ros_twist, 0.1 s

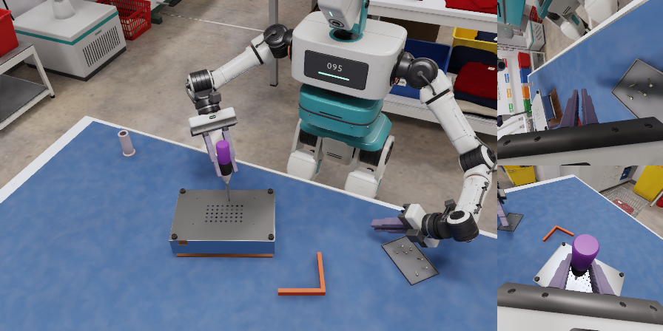R 574 -144 263, 46 54 -71, 76 -65 0, 36. L 425 270 84, -16 -76 -63, -8 64 -76, 8. Base. Camera 1268 360 1111, -61 -38 -70, -49 87 -5

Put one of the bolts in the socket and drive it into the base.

right_twist: {linear: {x: 0.040, y: -0.208, z: -0.012}, angular: {x: 0.00, y: 0.00, z: 0.00}}
right_gripper: {position: 0.000}
left_twist: {linear: {x: -0.022, y: 0.101, z: -0.031}, angular: {x: 0.54, y: -0.67, z: -1.06}}
left_gripper: {position: 0.009}
cmd_vel: {linear: {x: 0.000, y: 0.000}, angular: {z: 0.00}}
